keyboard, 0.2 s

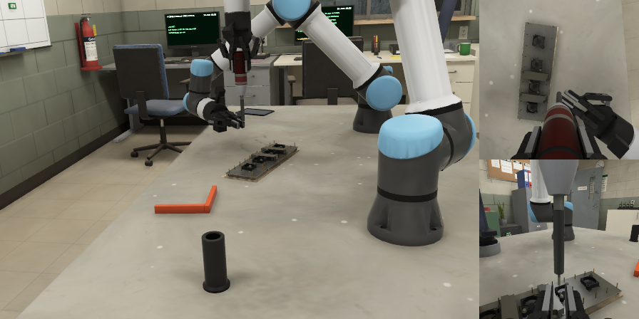R -26 353 1462, 56 11 -82, -83 0 -56, 12. L -6 167 1432, 1 100 1, -94 0 35, 36. Camera 463, -2 31 95, 100 5 0

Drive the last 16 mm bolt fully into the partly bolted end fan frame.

R> a9 r4 w13 L> f3 s12 x9
